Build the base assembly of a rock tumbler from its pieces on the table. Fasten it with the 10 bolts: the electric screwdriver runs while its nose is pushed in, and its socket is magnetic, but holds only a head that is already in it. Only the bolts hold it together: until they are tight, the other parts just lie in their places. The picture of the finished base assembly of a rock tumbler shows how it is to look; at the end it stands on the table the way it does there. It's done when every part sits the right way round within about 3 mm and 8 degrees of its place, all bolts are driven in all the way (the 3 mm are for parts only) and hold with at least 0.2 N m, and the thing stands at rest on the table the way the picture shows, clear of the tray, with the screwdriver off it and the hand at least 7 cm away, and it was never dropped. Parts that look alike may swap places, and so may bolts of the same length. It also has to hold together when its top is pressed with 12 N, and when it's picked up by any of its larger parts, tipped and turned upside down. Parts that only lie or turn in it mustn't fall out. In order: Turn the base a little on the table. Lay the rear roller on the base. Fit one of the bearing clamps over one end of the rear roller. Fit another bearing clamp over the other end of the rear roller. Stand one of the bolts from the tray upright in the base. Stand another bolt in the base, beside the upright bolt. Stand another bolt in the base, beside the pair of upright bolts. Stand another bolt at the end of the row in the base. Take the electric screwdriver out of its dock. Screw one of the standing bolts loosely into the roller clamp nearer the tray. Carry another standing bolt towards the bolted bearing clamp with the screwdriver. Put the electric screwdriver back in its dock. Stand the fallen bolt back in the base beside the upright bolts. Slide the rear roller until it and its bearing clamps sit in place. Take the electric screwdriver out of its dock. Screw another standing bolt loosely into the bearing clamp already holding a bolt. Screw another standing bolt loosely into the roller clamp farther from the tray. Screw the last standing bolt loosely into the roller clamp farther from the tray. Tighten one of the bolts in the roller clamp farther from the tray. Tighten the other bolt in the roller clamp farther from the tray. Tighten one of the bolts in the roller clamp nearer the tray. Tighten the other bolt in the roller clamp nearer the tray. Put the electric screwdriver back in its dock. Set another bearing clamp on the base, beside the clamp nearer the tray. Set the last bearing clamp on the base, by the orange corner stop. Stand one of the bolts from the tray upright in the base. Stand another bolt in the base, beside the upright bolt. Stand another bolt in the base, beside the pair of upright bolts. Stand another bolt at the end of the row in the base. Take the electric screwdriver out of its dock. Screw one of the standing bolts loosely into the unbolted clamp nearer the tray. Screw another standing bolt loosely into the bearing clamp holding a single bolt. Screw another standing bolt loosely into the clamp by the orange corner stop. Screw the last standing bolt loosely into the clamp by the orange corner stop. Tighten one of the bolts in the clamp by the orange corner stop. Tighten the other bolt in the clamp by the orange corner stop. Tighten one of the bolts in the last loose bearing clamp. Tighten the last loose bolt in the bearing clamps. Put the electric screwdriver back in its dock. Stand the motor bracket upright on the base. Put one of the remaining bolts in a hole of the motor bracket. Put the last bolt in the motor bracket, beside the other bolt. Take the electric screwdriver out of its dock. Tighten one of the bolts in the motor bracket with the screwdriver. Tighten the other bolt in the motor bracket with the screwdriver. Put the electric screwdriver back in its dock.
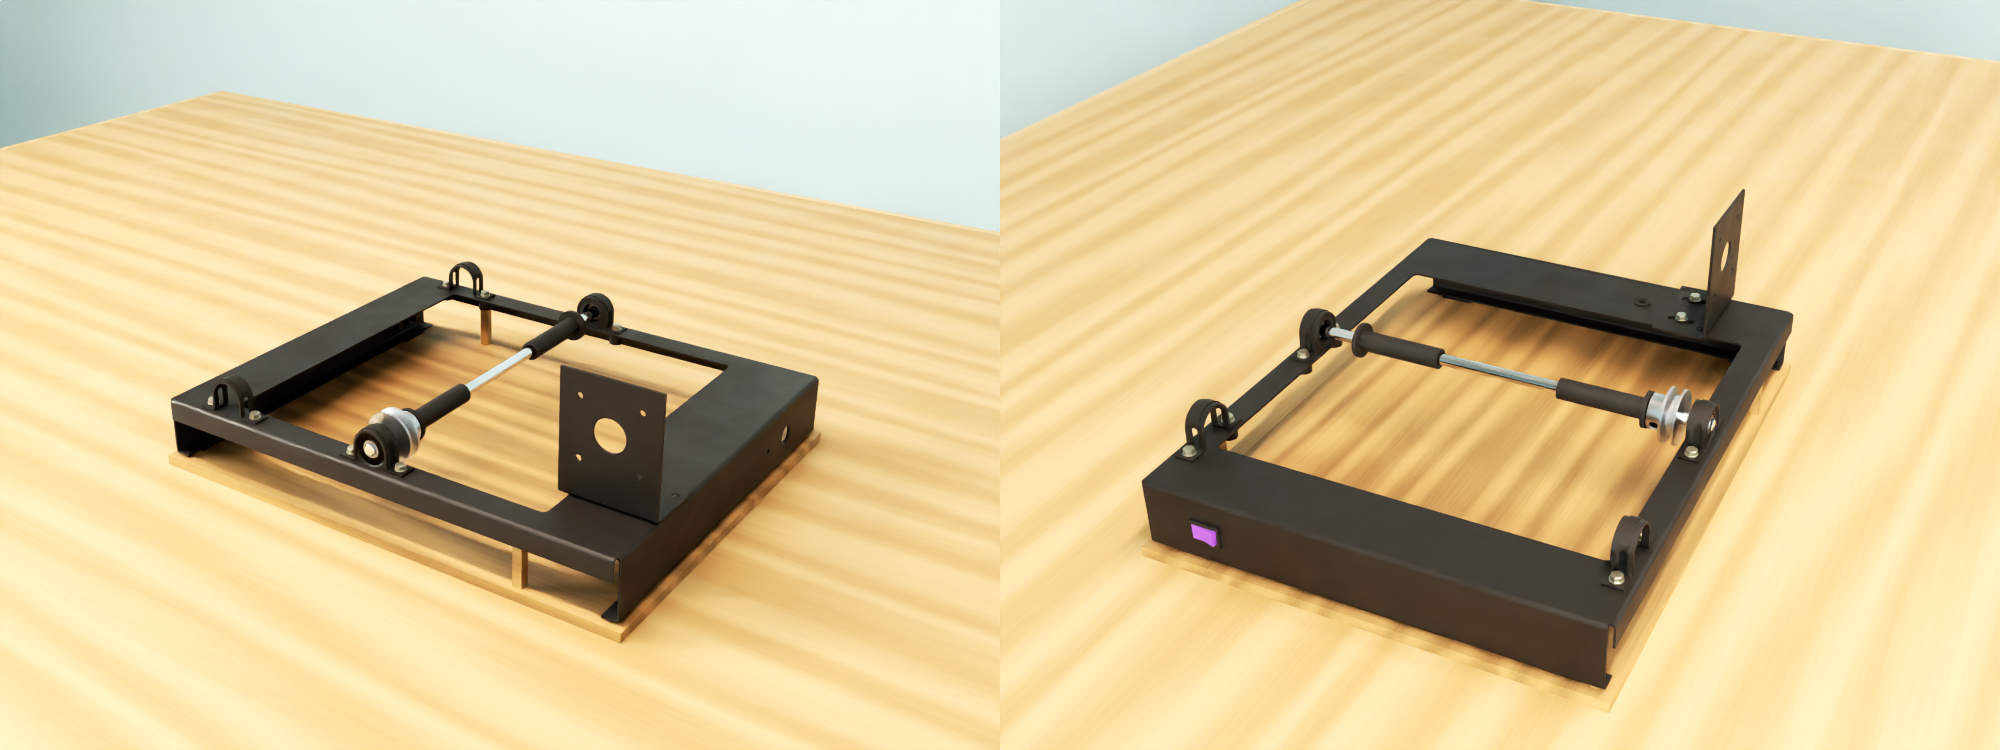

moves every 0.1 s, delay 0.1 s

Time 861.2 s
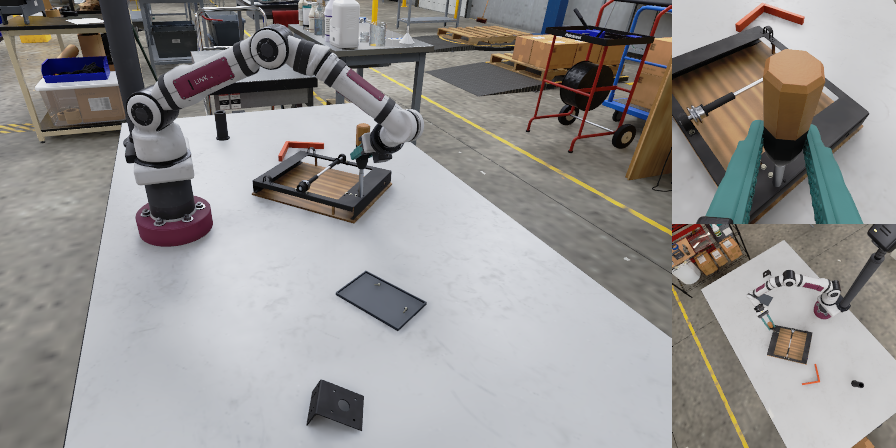C532 R515606502474556579595500532030

hold
R500502500
hold
hold
hold
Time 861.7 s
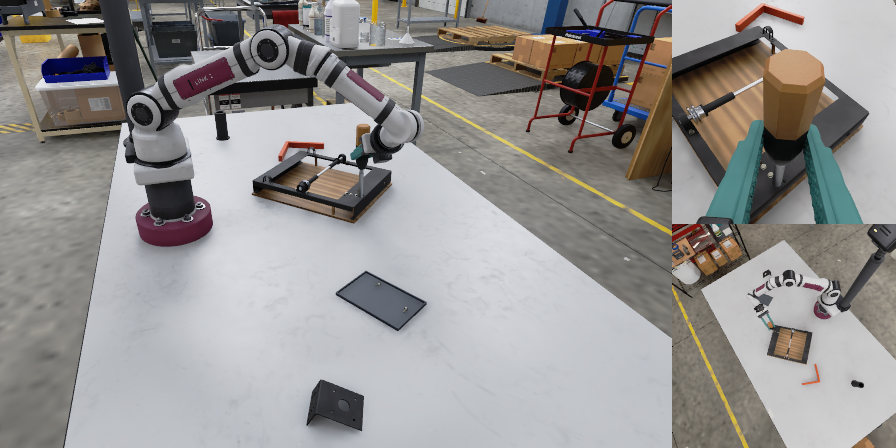C532 R515606502474556579595500532030

hold
hold
hold
hold
hold
hold
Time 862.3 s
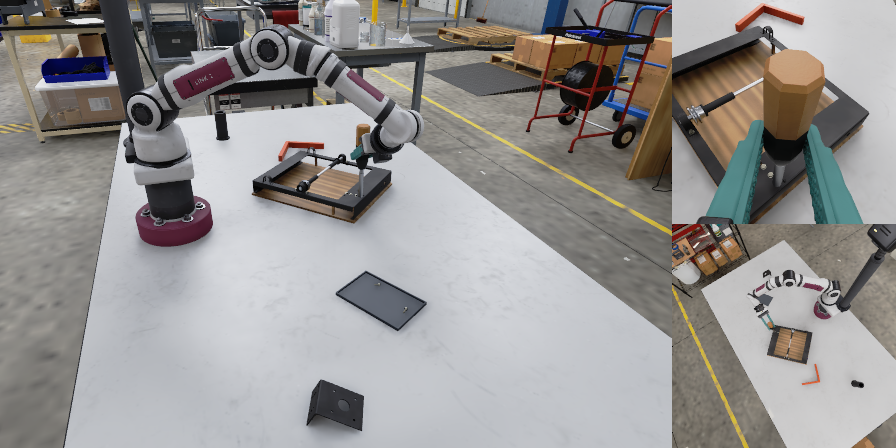C532 R515606502474556579595500532030

hold
R499500500
R499498500
R500496501
R500492501
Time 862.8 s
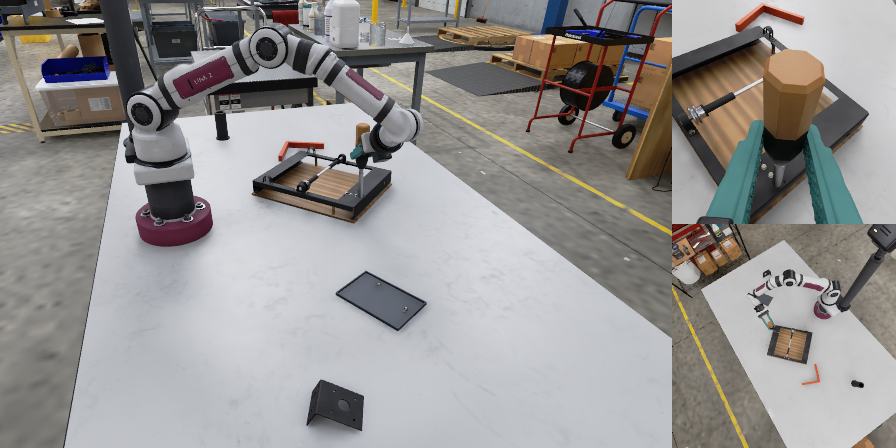C532 R515606502474556579595500532030

R500488500
R500484500
R500480500
R500482500
hold
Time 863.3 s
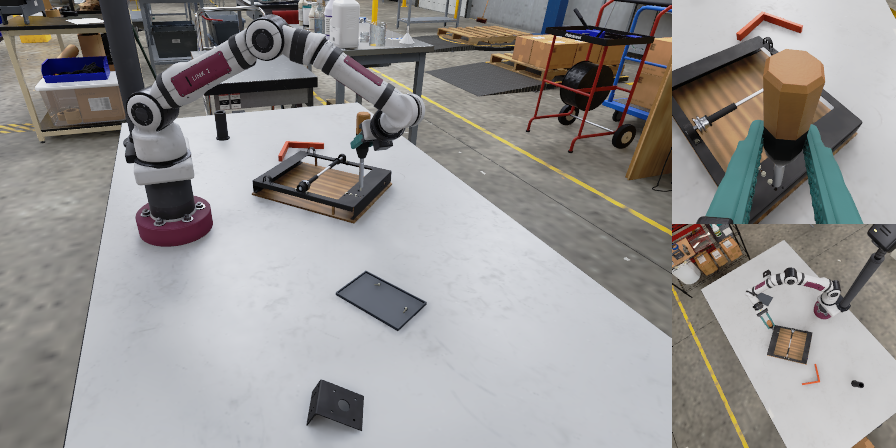C532 R515598502474556578595500532030

R500497500
hold
hold
hold
hold
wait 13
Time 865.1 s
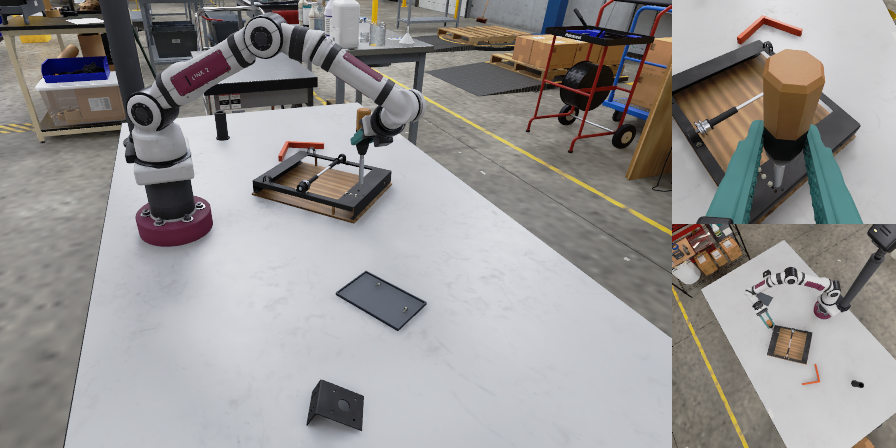C532 R515597502474556579595500532030

hold
hold
hold
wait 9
R497499501
R486496504501500501500
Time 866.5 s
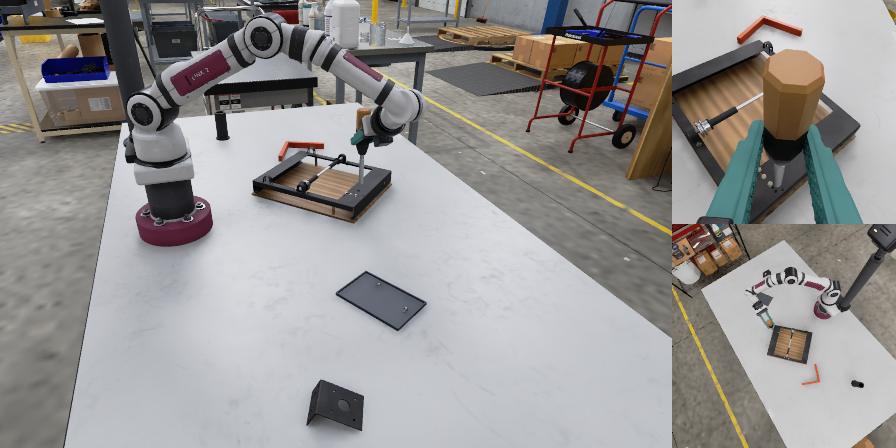C532 R515597502474556579595500532030

R474493508502500501500
R463493511502500501500
R455494514502500501500
R450495515
R447496515501499501500
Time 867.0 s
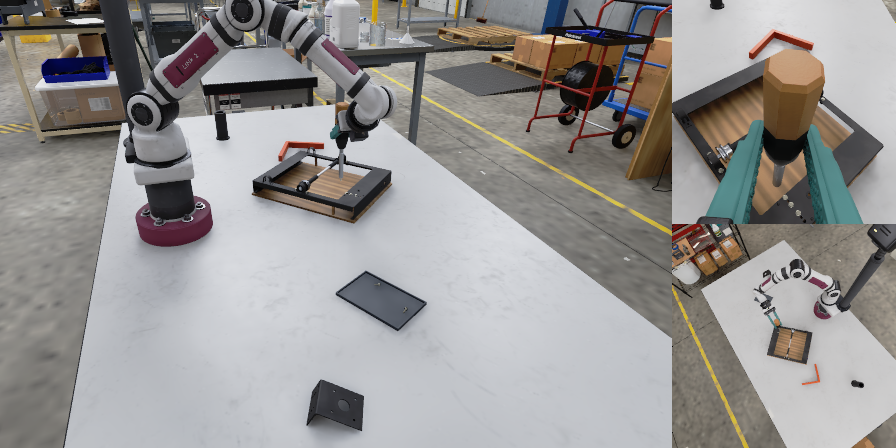C532 R500595507475554581595499530030

R447499515
R449502514500499501500
R453504512499499500500
R457505510499499500500
R463506509499499501500
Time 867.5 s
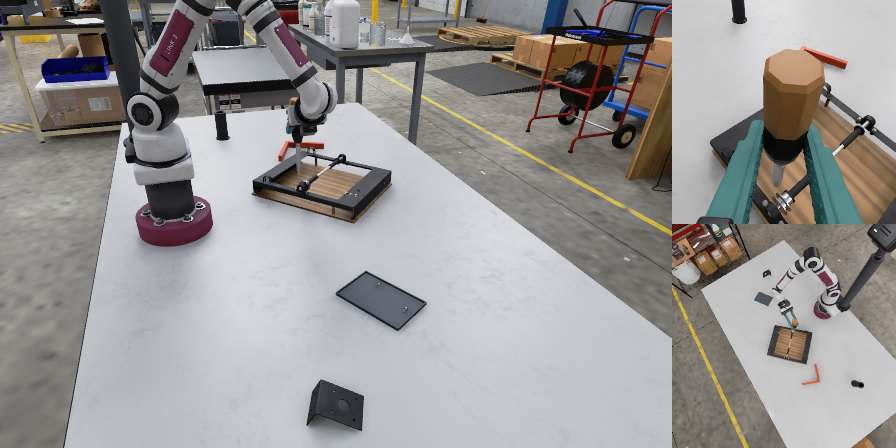C532 R473595515476554581596499529030

R469506509499499501500
R475505507
R482504504499499500500
R490503501
hold
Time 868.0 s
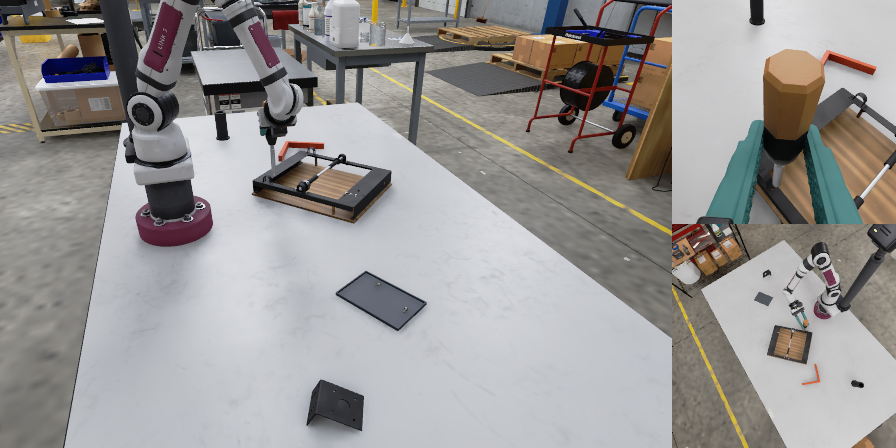C532 R458598519475555580595500530030

hold
hold
hold
hold
hold
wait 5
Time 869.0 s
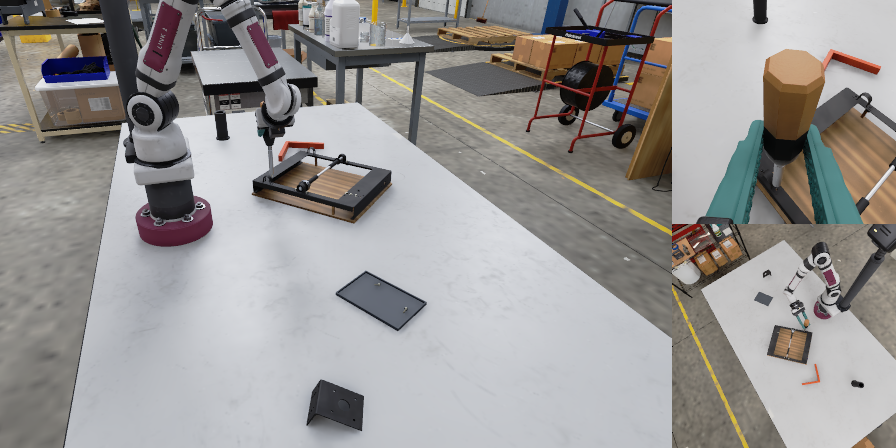C532 R457598519475555579595500530030

hold
hold
hold
hold
hold
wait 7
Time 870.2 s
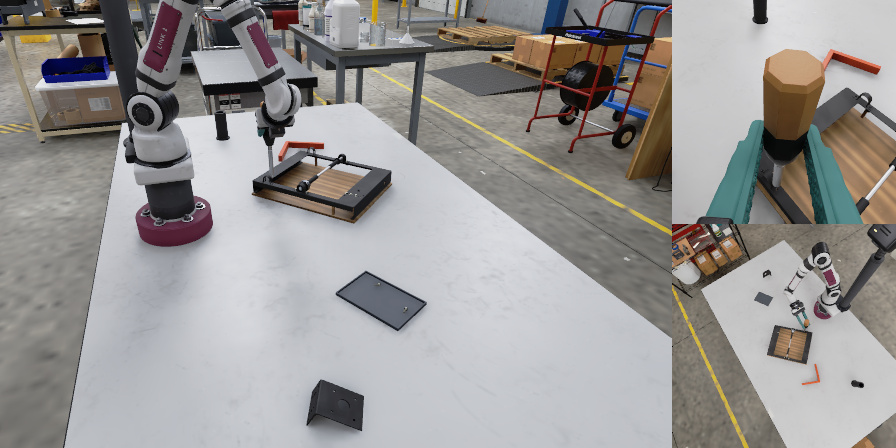C532 R457598519475555579595500530030

hold
hold
hold
hold
hold
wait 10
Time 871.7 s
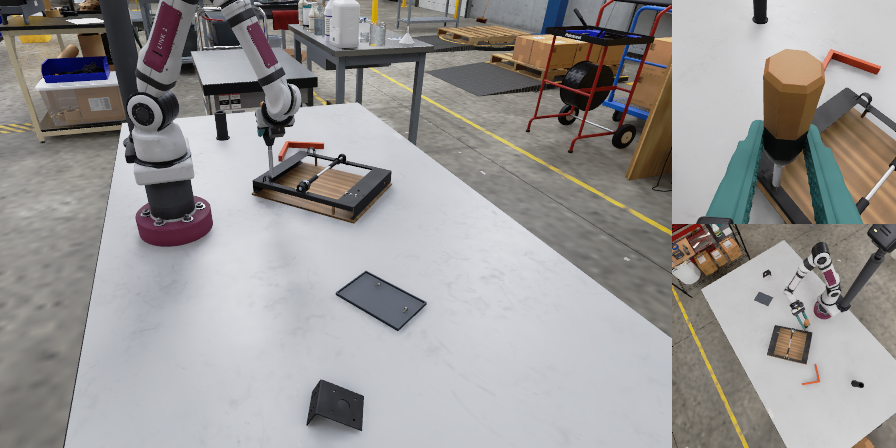C532 R457598519475555579595500530030

hold
hold
hold
hold
hold
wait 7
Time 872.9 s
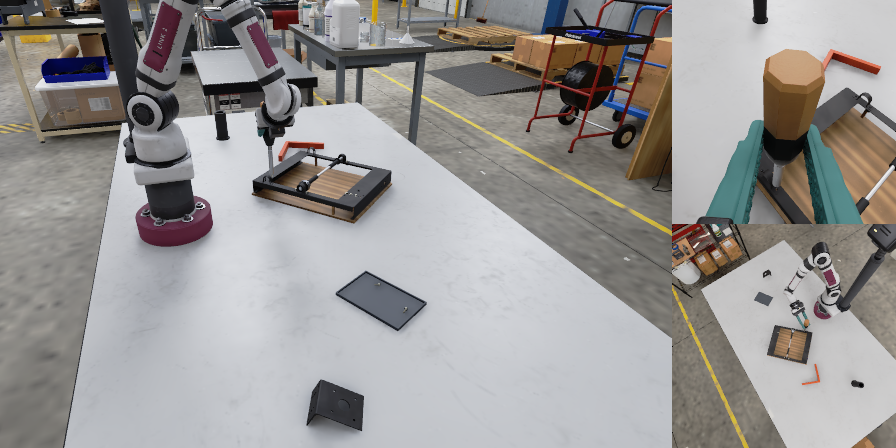C532 R457598519475555579595500530030

hold
hold
hold
hold
hold
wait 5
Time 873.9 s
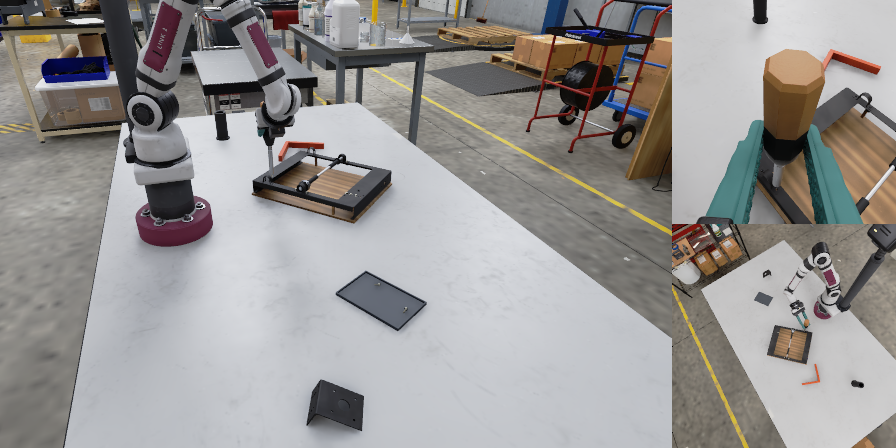C532 R457598519475555579595500530030

hold
hold
hold
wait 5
R500503500
R500506500
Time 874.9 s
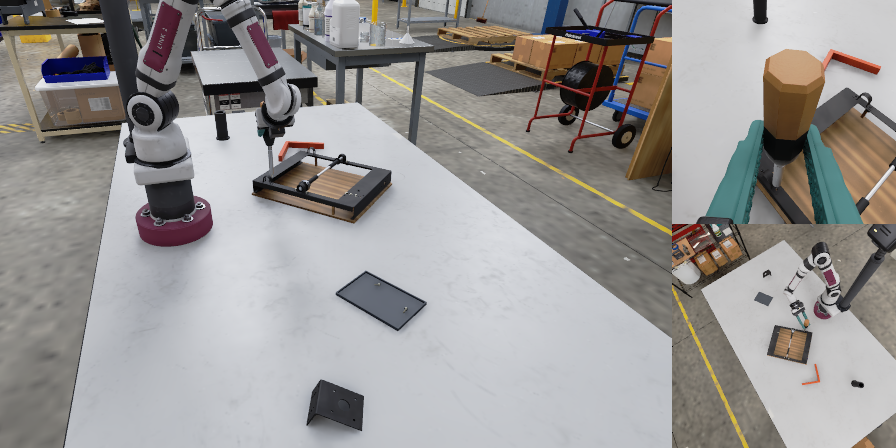C532 R457599519475555579595500530030

R500507501
R501506500
R501505500
R500503500
R500502500
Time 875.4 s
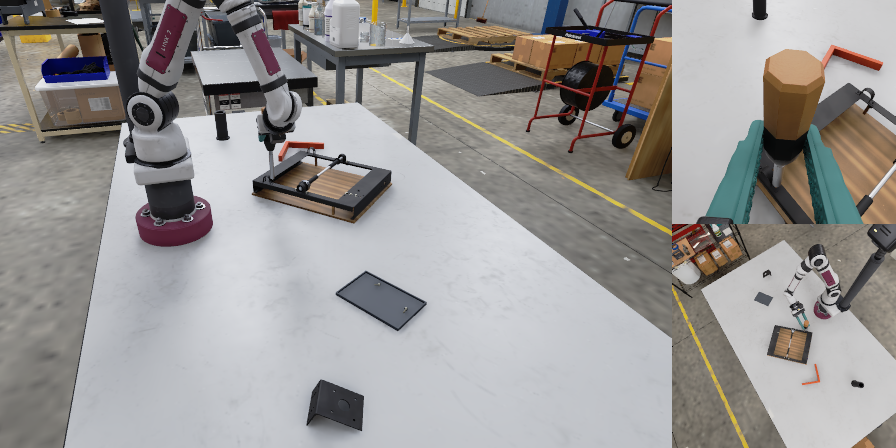C532 R457602519475555579595500530030

R500500500
hold
hold
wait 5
R500500499
R500501499
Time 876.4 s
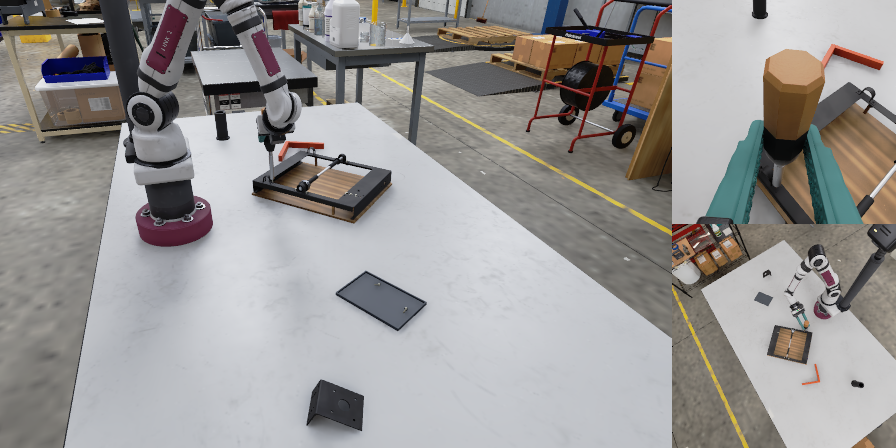C532 R457602519475555579595500530030

R500502499
R500502500
hold
hold
hold
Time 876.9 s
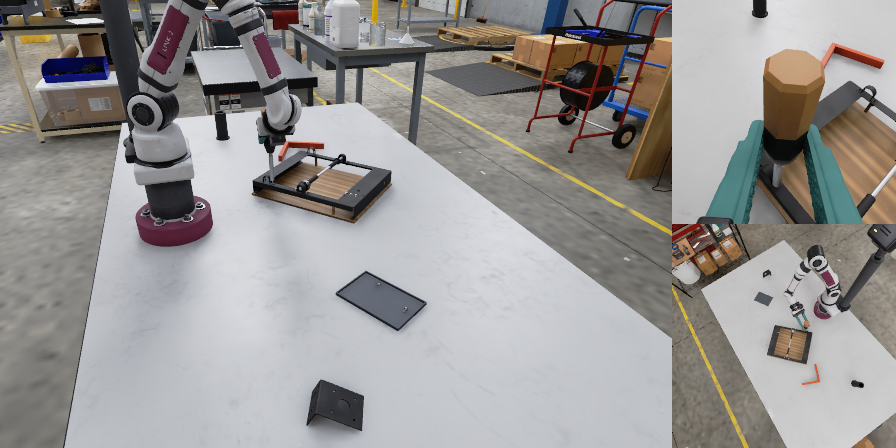C532 R457603519475555579595500530030

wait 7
R500500500
hold
R500500499
R500500499
hold
hold
R500500500
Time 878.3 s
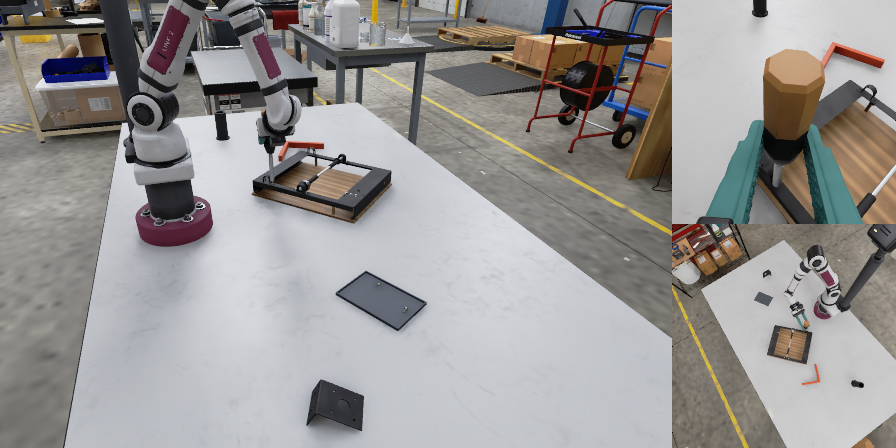C532 R457604519475555579595500530030

hold
R500500500
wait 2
R501500500
R501500501
R501500502
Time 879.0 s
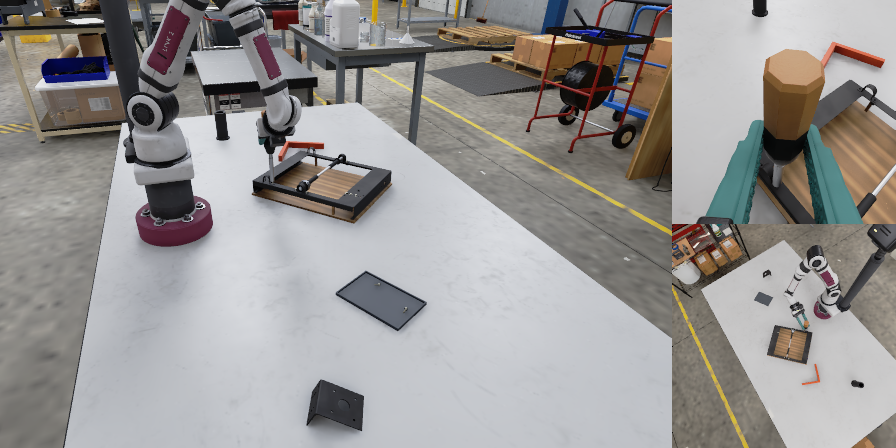C532 R457604519475555579595500530030

R501500501
R501500499
hold
R500499498
R499500498
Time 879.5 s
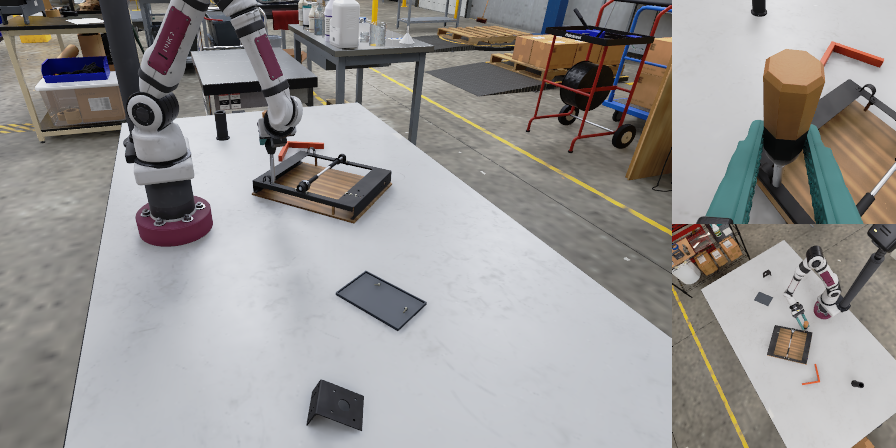C532 R458604519475555579595500530030

hold
R499500500
R499500500
R499501501
hold
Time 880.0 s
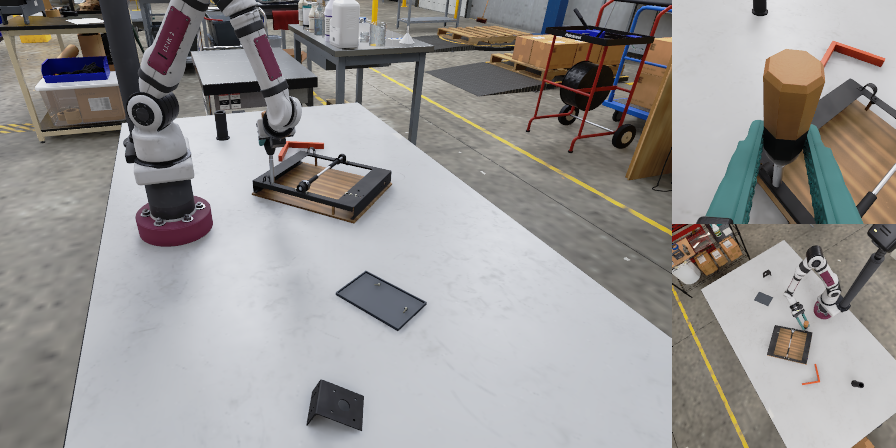C532 R457604519475555579595500530030

R499500501
R500500501
hold
R501500501
R501500500
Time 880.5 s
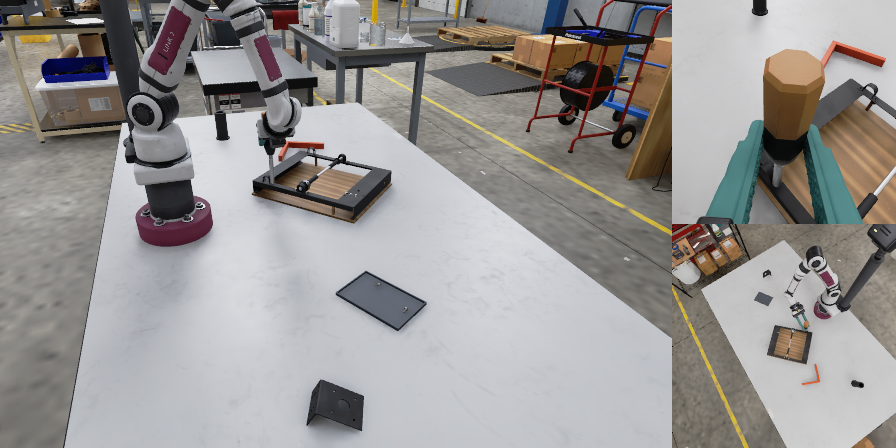C532 R457605519475555579595500530030

hold
R500500499
hold
hold
hold
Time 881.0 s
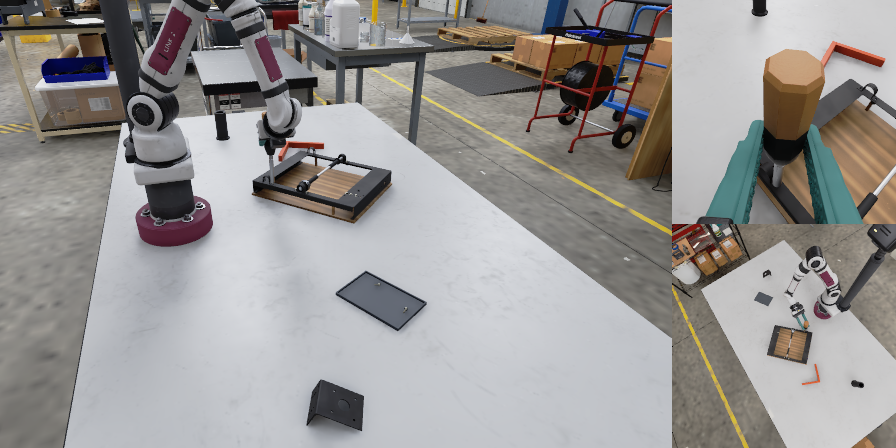C532 R457605519475555580595500530030

hold
hold
hold
hold
hold
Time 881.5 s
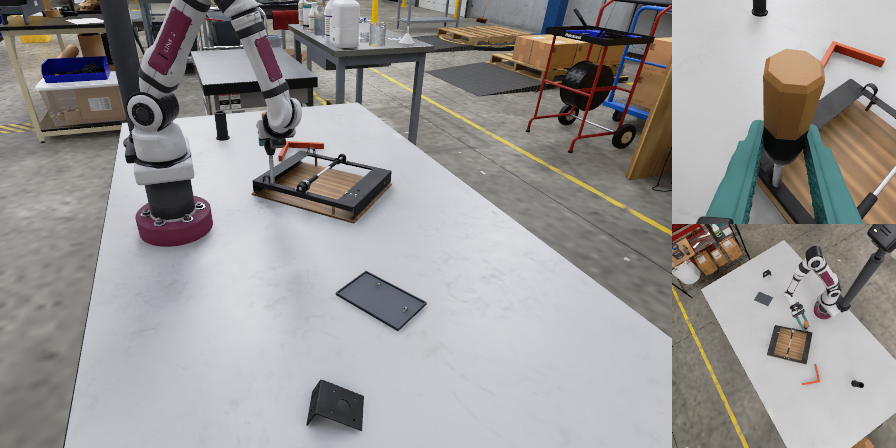C532 R457605519475555580595500530030

hold
hold
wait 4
R500501500
R500503500
R500504500
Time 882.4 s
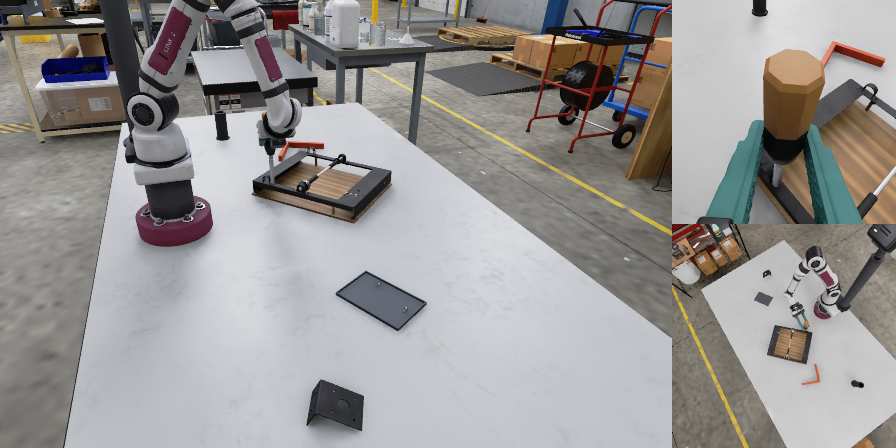C532 R457605519475555580595500530030

R500504500
hold
R500503500
hold
hold
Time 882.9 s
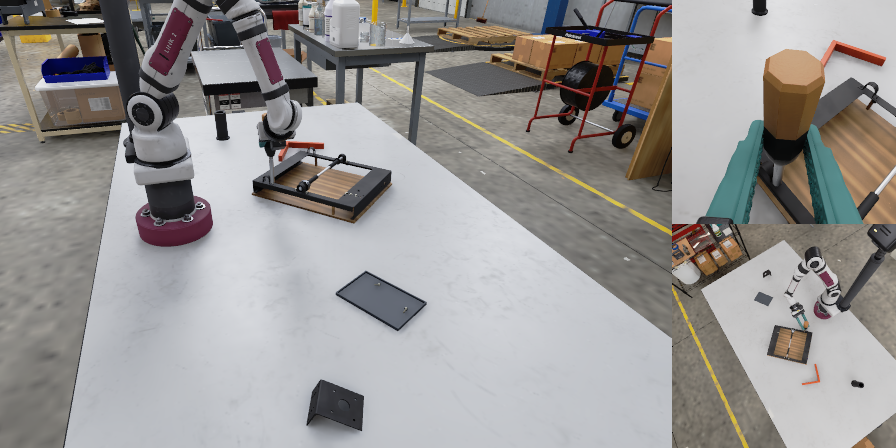C532 R457606519475555580595500530030

hold
hold
hold
hold
hold
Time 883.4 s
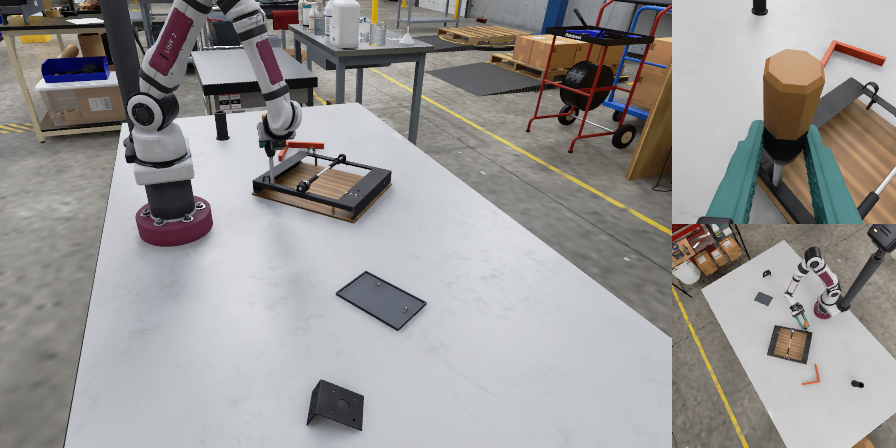C532 R458606519475555580595500530030

R500500500
R500490500
R500480500
R500483500
hold
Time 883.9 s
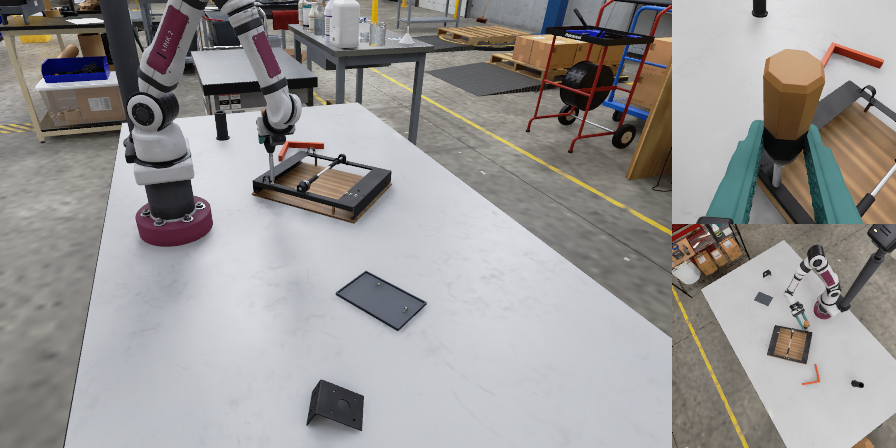C532 R457602519475556579595500530030

hold
hold
hold
R500499500
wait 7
R500496500
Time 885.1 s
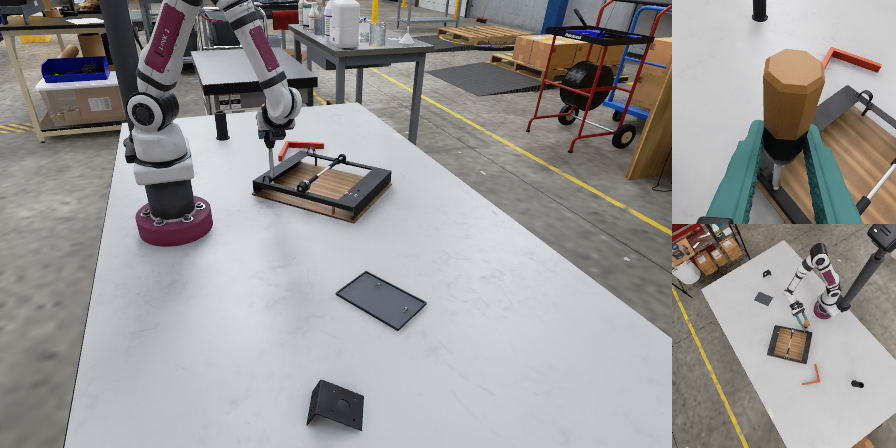C532 R457600519475555579595500530030

R500486500
R501480500
R500486500
hold
hold
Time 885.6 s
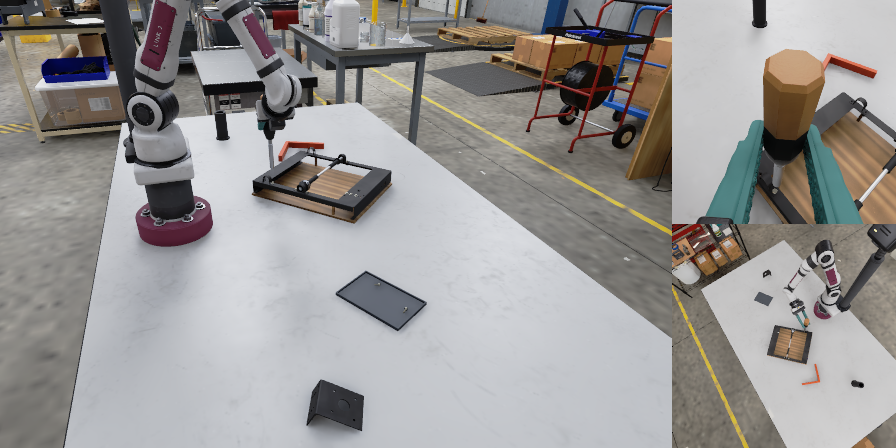C532 R458594519475556579595500530030

hold
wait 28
R502499499
R512498496
R525496491501501501500
R537495487
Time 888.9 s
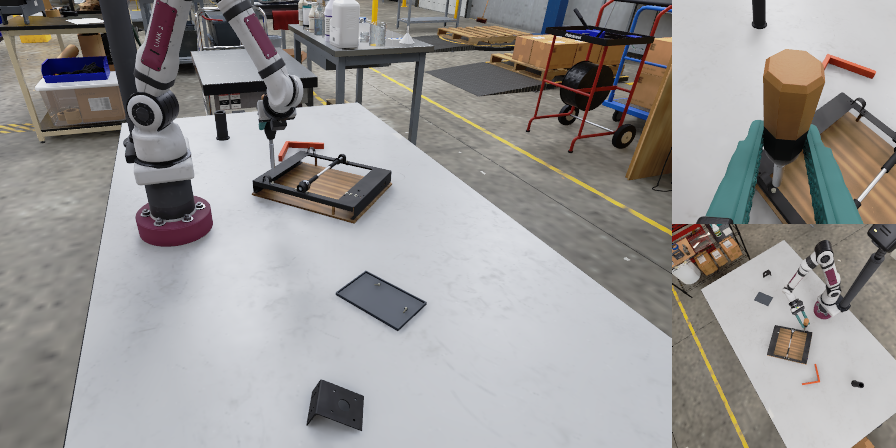C532 R459594518475555579595500531030

R543496485501501500500
R548497486501501500500
R551498488
R551500488501501500500
R550502488
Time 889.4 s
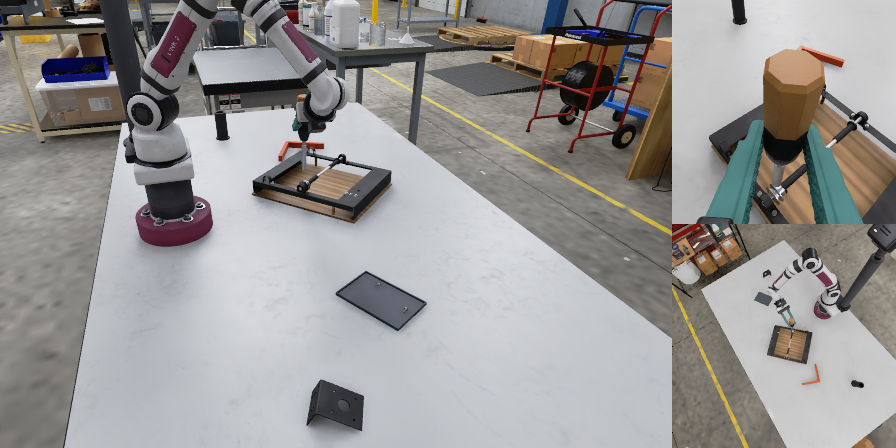C532 R480592512474554580595501530030

R546505488500502499500
R541506489
R534507491499501498500
R528506493
R523505495499501498500
